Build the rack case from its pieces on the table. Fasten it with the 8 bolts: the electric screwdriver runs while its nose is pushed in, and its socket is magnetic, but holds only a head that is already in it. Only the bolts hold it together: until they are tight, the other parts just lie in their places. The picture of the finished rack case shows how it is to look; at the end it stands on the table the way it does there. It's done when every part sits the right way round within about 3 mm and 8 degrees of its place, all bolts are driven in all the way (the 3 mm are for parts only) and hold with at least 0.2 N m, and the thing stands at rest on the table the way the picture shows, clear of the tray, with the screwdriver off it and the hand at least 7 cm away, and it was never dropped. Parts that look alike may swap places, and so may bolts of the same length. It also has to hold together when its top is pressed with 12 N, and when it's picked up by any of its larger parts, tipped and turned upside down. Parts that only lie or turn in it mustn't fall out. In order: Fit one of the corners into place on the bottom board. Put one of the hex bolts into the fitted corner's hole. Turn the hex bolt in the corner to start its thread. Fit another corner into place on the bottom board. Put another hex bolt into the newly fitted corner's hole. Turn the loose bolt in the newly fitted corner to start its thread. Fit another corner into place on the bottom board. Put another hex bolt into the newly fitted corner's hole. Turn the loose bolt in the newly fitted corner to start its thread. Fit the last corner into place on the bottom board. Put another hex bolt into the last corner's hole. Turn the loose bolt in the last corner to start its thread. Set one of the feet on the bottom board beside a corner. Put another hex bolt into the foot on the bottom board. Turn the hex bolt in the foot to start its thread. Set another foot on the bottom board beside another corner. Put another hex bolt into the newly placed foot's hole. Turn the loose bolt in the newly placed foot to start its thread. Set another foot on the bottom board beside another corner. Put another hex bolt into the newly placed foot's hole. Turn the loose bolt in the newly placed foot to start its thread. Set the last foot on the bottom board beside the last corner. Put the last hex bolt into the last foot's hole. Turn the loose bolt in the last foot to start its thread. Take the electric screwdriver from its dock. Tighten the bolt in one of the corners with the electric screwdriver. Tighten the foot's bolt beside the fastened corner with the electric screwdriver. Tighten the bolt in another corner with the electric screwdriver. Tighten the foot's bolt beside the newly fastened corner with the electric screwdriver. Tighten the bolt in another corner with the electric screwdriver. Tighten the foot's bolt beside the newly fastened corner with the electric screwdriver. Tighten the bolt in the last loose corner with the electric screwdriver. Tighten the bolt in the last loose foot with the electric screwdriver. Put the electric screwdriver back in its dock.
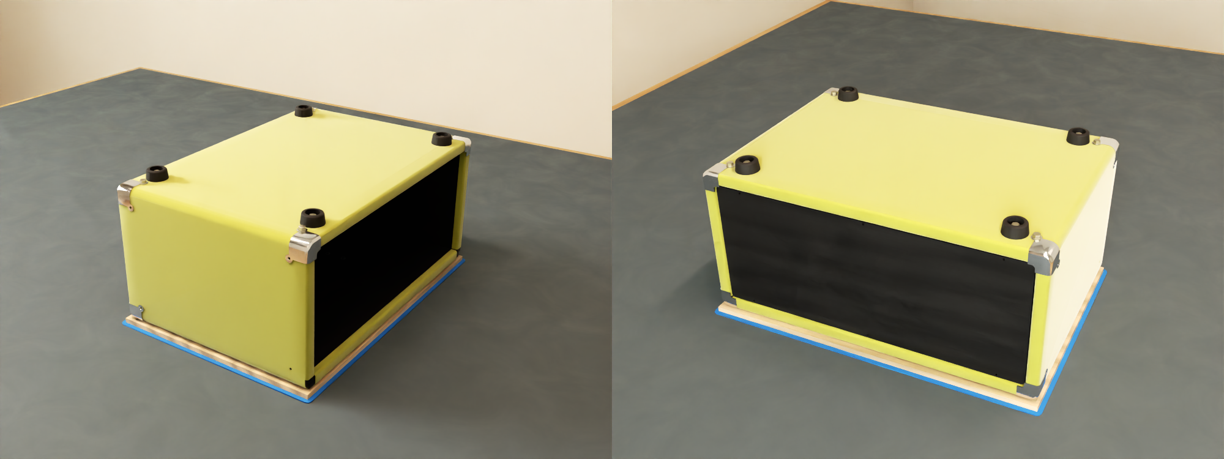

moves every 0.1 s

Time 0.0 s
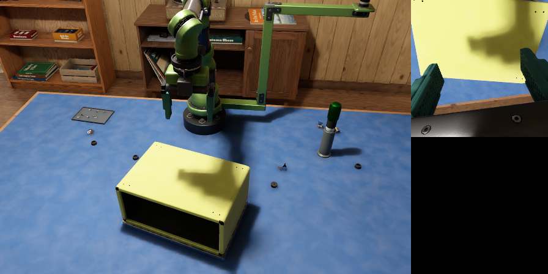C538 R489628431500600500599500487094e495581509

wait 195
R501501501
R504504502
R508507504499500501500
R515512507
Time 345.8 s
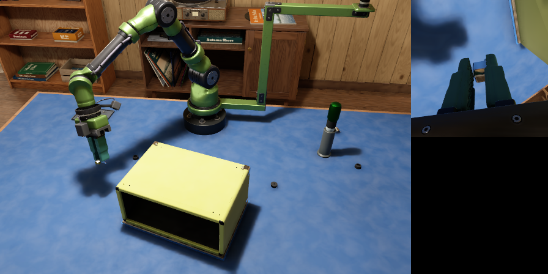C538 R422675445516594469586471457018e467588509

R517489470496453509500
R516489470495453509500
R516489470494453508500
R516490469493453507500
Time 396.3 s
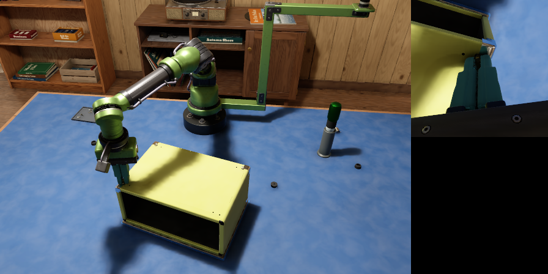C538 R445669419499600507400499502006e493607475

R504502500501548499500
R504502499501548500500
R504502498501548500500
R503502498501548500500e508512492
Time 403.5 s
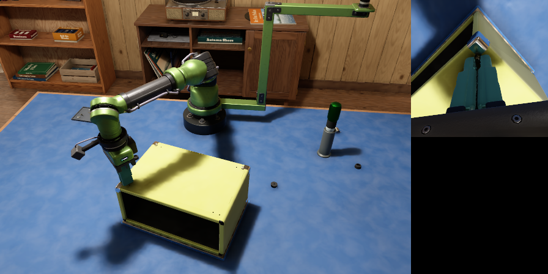C538 R447669417506600504451499587006e497614471

R502498498501535499500e506512494
R501498500500515500500
R501497501
R500496501
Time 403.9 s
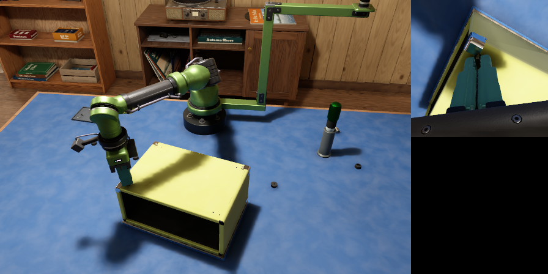C538 R447669417507600502472499596006e499617469

R500495501e498502499
hold
hold
hold
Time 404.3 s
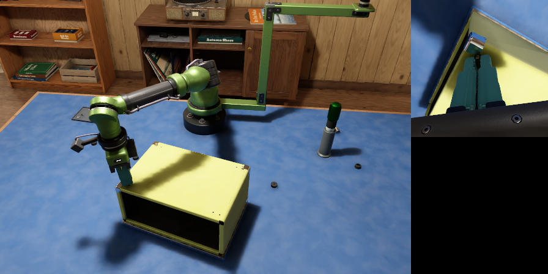C538 R447669417507600503472499596006e499618468

hold
hold
R500497500
R500499500500500500514
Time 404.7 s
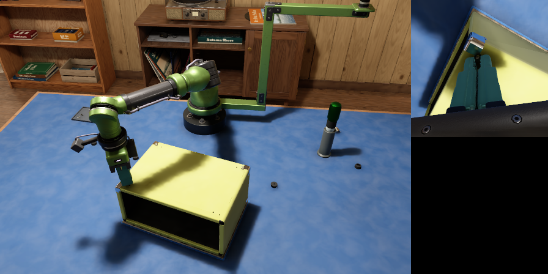C538 R447669417507600503472499596006e499618468

R500500500500500500506
hold
hold
hold
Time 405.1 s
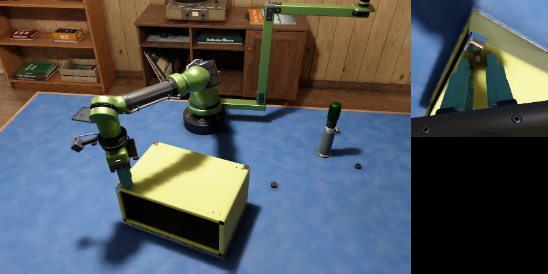C538 R447669417507600503473499596017e499618468

hold
hold
R500499500
R499496500
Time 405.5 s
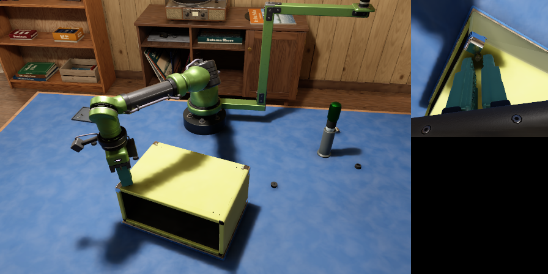C538 R447668417507600503472499596012e499618468

R499493500
R499491500500500500508
R501489499
R503487499
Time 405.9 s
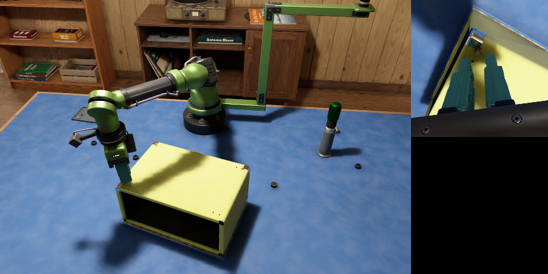C538 R447664416507600503472499596020e498617469

R502490499
hold
hold
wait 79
R501500500
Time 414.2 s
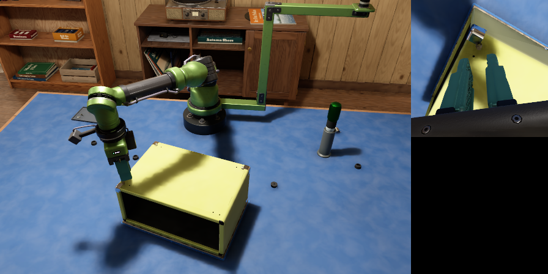C538 R448662416507600503473499596020e497616470

R501499500500499500500
R504497500500498500500
R510495501499496500500
R520494502499493499500
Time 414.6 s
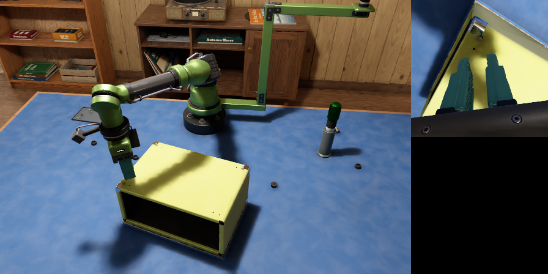C538 R451661417507600502468500595020e499615470

R532495504499490499500
R542496505499486499500
R548496506499483499500
R551497509499481498505
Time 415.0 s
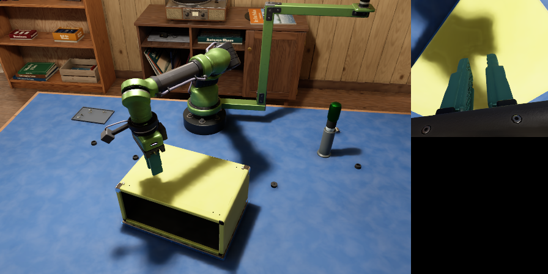C538 R470659419508600502448502585020e512609476

R553497511498480498500
R554496513498479498500
R554495514499478497500
R553496515499478497500
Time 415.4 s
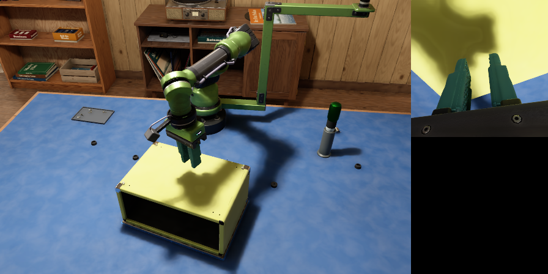C538 R493657424511599502423507564025e526601487

R552497516499478498500
R550497517499479498500
R547496516499480497500
R543495515499481497500
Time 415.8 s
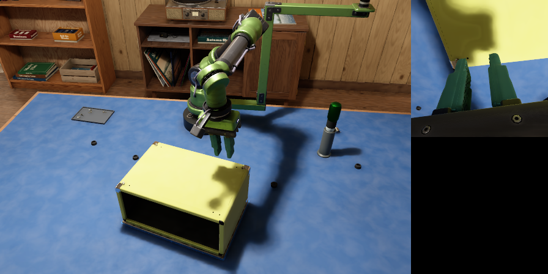C538 R514656430513599504408511537025e533596500

R537496514499484498500e499487522
R534497515499484498500e487481522
R536496518499482497500e476477522
R541496521499480497500e474479520
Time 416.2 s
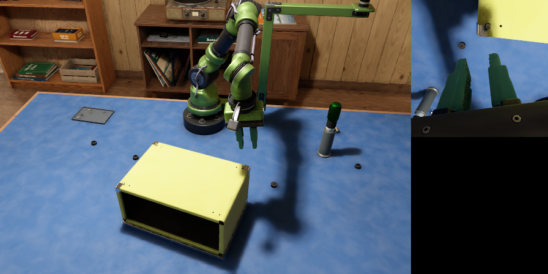C538 R531654437515599506402515511025e529588509

R545496523498478497500
R548496525498476497500e482488514
R548496528499475497500e483491509
R547495529499475496500e487494506
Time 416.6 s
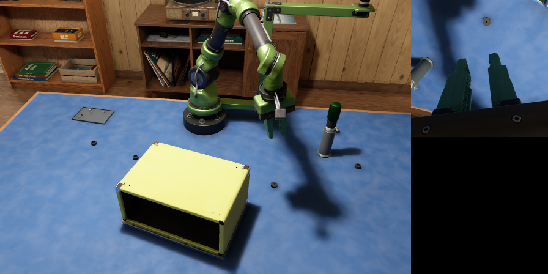C538 R551653448517598509405519474025e521582516

R547494530499475496500e492496504
R546493530499476496500e495498501
R545494530499476496500e497500498
R543495532499476496500e499501496
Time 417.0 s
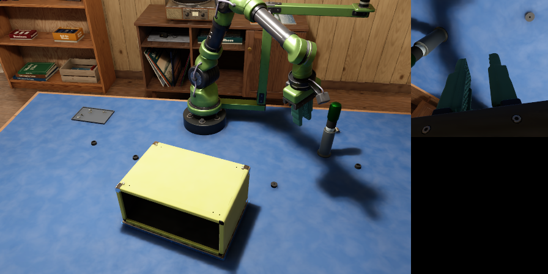C538 R571650461518597514422522441025e518581517

R542496534500476496500
R541497536500476496500e506503497
R541497537500476496500
R539497537500477495500e509504496
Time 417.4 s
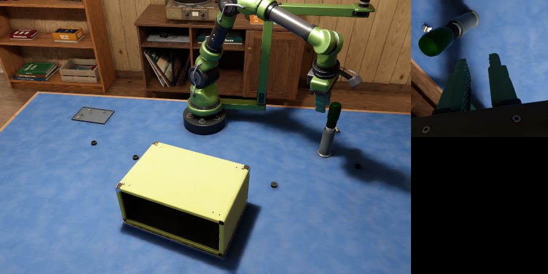C538 R590649476517597520449526418025e521582515

R540497540500478495500
R539498540500478496500e514507494
R537502541500479496500e515510491
R534508539500480496500e516511490
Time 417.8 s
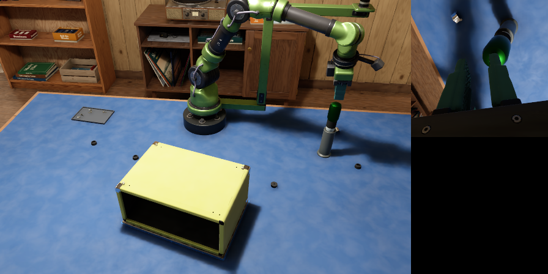C538 R606649493515596525480528406025e527586513

R532516539500481496500e518514489
R529524536501483497500e519515488
R524531533501486497500e519516488
R519537530500488497500
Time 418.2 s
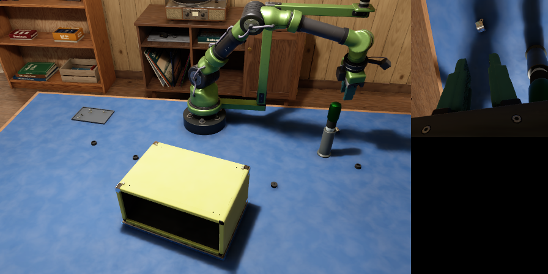C538 R619660508513595529505529404025e535592508

R515543524500490498500e516517489
R511546518501492498500
R507549513501494498500
R506548511500496499500e515518491
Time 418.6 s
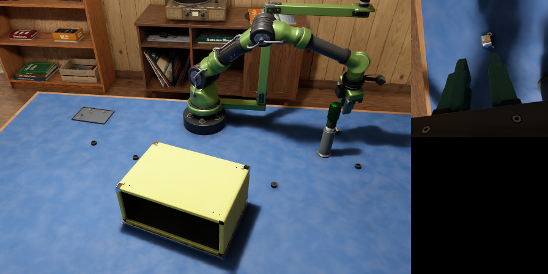C538 R623681516511594531517529406025e542600503

R505544509500497499500
R505536508500497499500
R503527506e509515493
R502518503
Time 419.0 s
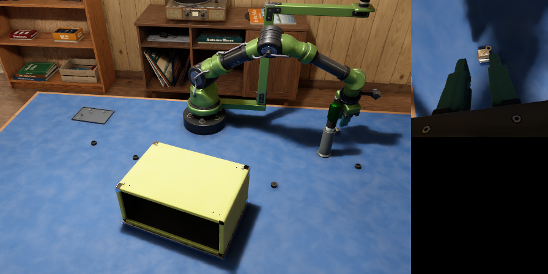C538 R625695519511594532520529406025e548608500

R501510502
R501505502
hold
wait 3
R500500500
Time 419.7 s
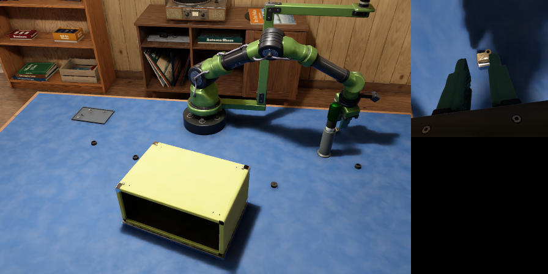C538 R625697520511594531520529406025e549609500

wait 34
R500501500
R501507502
R501516504e505510496
R501516504
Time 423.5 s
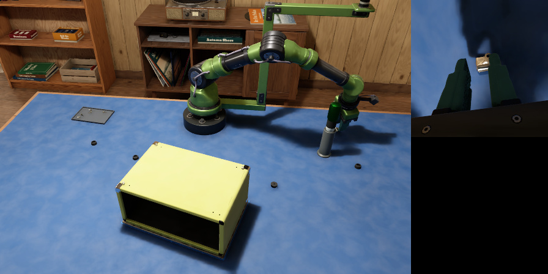C538 R626702521511594532520529406025e550611499

R501511502500499500500
R501506501
R500504500
hold
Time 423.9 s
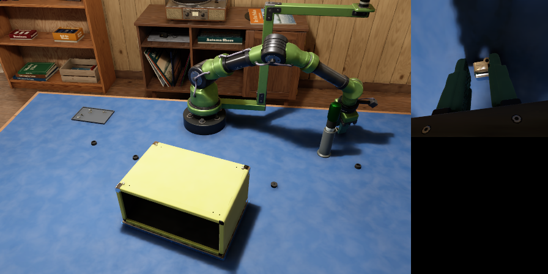C538 R626704521511594532521529407025e551613498

hold
R500500500500500500491
hold
hold
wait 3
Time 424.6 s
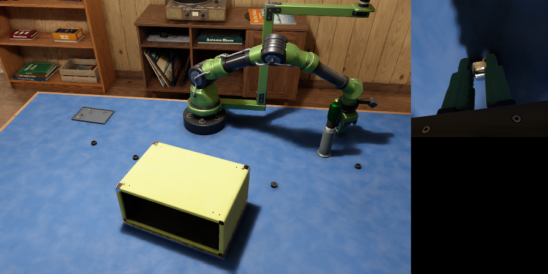C538 R626704521511594532521529407018e551613498

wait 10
R500499500
R500496500
R500489500
R500481499
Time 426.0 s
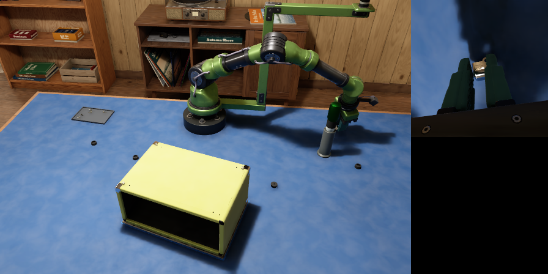C538 R626701521511594532521529407018e551612499

R498470498
R495460497
R493453496
R493449494500501500500
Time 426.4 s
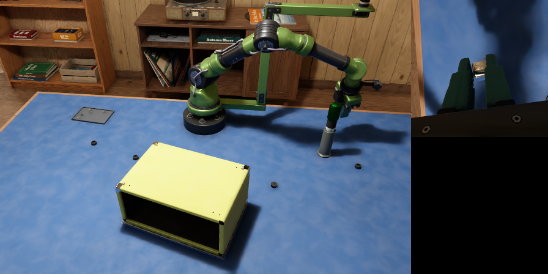C538 R624683520511594531521529406018e545604501

R490448492e480479504
R485450489
R478457485
R472463480499501500500
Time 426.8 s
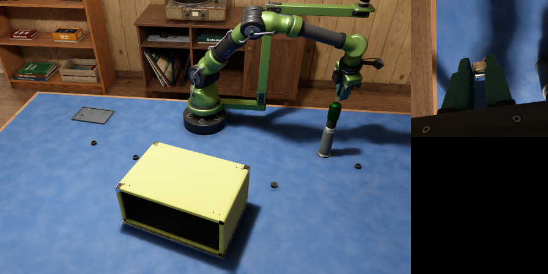C538 R616662514512594531520528406018e535594503

R467469476
R463474473499501501500
R461480472500502501500
R461486471
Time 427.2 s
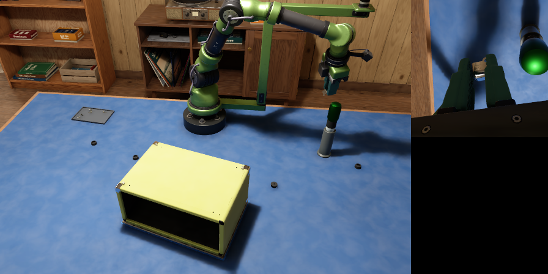C538 R599651503513595530517527405018e520585507

R461500471500501501500
R461515472500501501500
R463526473500501500500e481496499
R466532475500501500500
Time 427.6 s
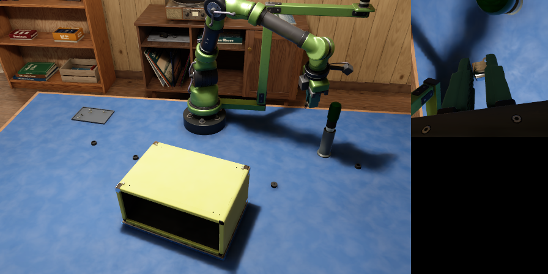C538 R583659491513595530516527405018e510582509

R466536476500501500500
R465537477500502500500
R466537479
R467536480500501500500
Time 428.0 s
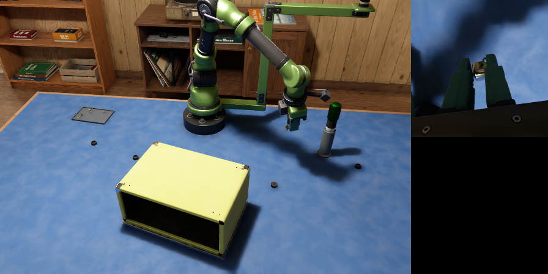C538 R568675482514594530514528405018e505583506

R466536478500501500500
R466535476500501500500
R467535475500502500500e487512476
R468534476
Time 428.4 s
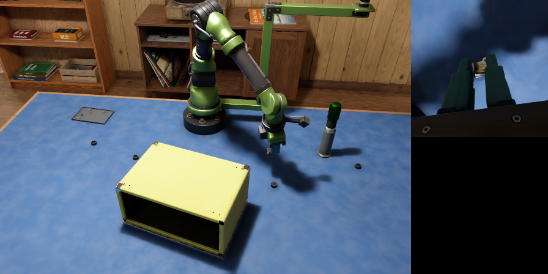C538 R553690472515594530512529405018e501587497

R474531480500501500500
R479528485
R487522490500501500500
R493517495
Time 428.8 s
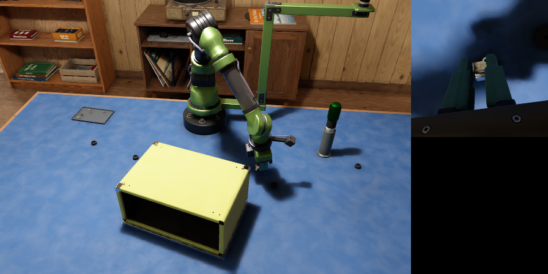C538 R545701466516594530511529405018e497592489

R498511498
R500506500
hold
R500500500500500500507
hold
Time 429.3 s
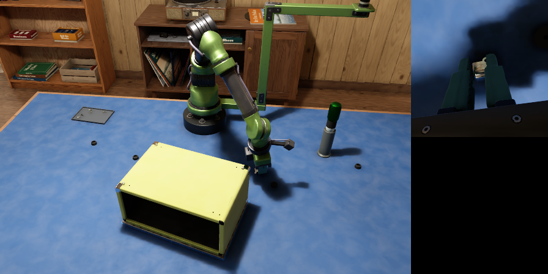C538 R545704466516594530511529405018e498594487

hold
hold
hold
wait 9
R500499500
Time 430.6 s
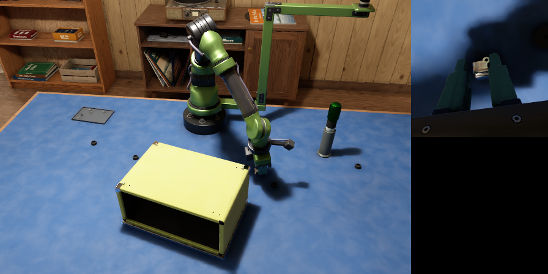C538 R545704466516594530511529405025e498594487

R499496499500499500500
R499492499500497500500
R499487498499492500500
R499485498498484501509
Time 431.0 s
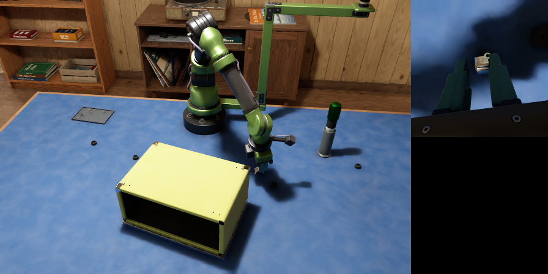C538 R544699465513594531519528406025e497593489

R500487499498473502500
R502490500498463502500
R502493501500456502500e511507492
R502495501503453503500
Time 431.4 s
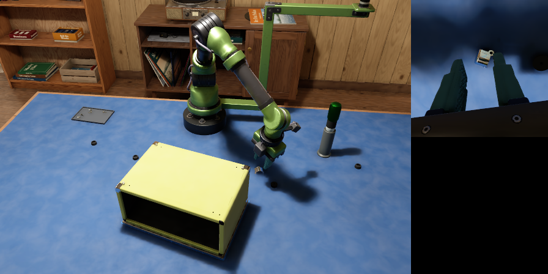C538 R545695465492595531567528431034e501593488

R502497500505453503500
R502498501508453503500
R502498501511453503500
R502499500513453504500
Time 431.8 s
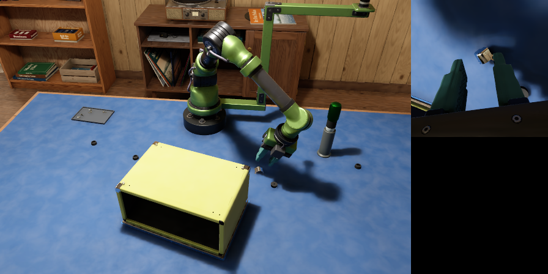C538 R546694465469591529592536487034e509598484

R502499500516454504500
R503500500518456505500
R503500500520457506500e524517494
R502500500523458507500
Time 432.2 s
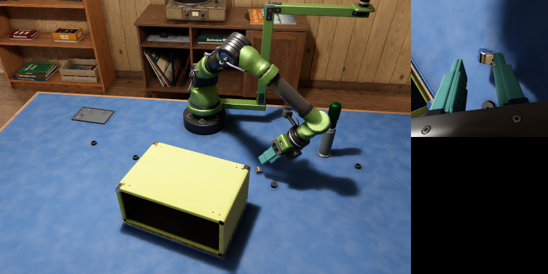C538 R547694465442579522570534563034e520605481

R502500500525460507500
R503500500526463508500
R503500500527466509500
R502500499528468509500
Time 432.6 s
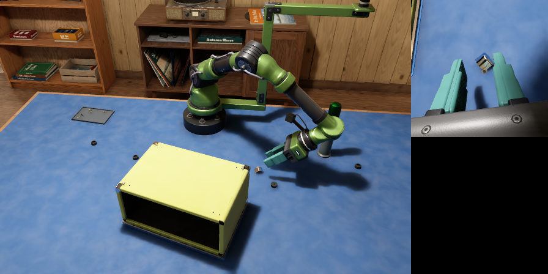C538 R549694465424563514523506597034e532612482

R502500499527471509500
R501500499524476509500
R499502499519482507500
R497504500513488505500
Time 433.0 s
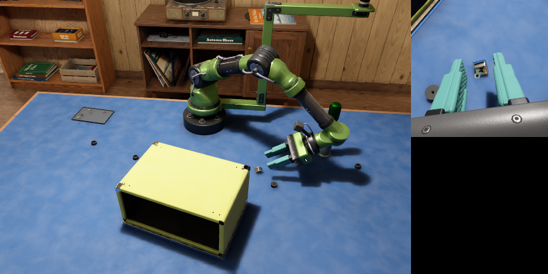C538 R549694465414551506492475596034e541616485

R497504500507494502500
R498503500503498501500
hold
hold
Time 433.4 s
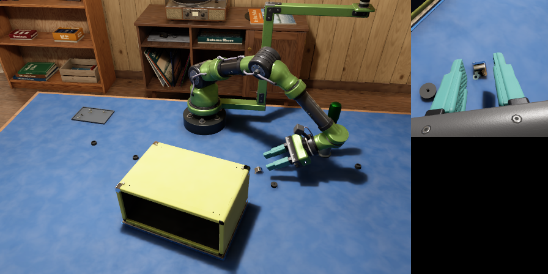C538 R548695465413549505489470595034e542618485

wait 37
R499501500500500500490
R496505501
R492509501500500501500
R490512501
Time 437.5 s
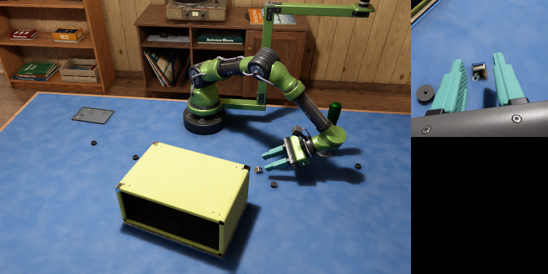C538 R546697465413548505489470595034e542618484

R490512501500500501500e495506492
R491510501
R493507500
R496504500
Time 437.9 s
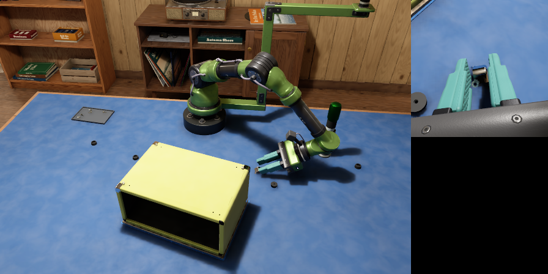C538 R542702465412548505489470595024e540620482

hold
hold
R500500500500500500492
hold
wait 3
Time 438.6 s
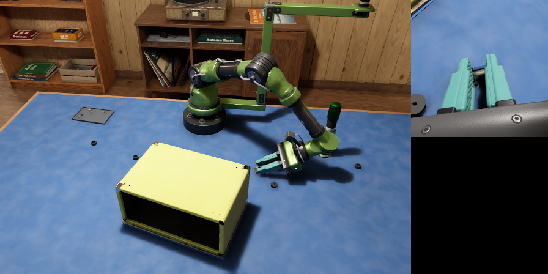C538 R542702465412548505489470595018e540620481

hold
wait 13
R500498500
R500496500499501500500
R499490498497504499500
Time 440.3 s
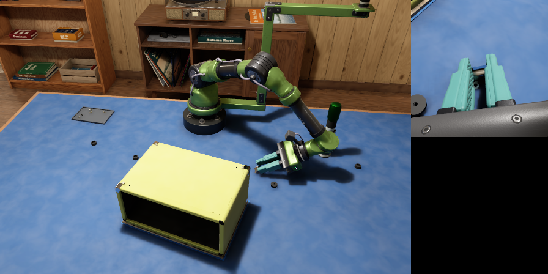C538 R542701465412548505490471595018e539620482

R498483495494508499500
R497476490488517498500
R497472485481526496500
R495470480476533496500
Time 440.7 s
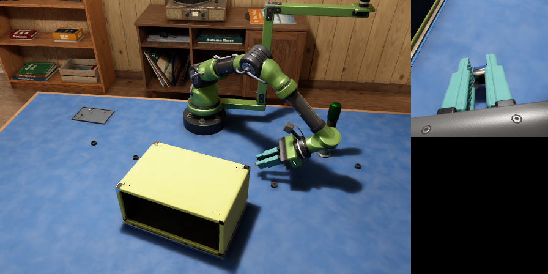C538 R541692461417553517513488598018e534614482

R494469476474537497500e478488495
R495467472474539498500
R496466471474540499500
R496464470474540500500
